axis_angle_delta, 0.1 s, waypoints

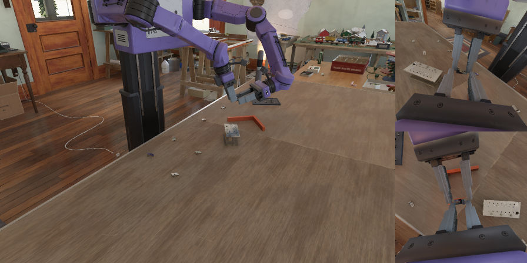R 443 105 135, 18 30 -94, 86 -51 0, 23. L 458 134 126, -47 -82 -34, -87 50 0, 34. Base. Camera 1161 -746 524, -66 60 -45, 67 74 0

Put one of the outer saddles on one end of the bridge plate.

right position: 0.0 0.0 0.0; rotation: -0.51 0.38 0.77 0.6; gripper: 0.0
left position: 0.5 0.9 0.4; rotation: 0.64 0.77 0.07 0.3
base: 0.0 0.0 -0.1
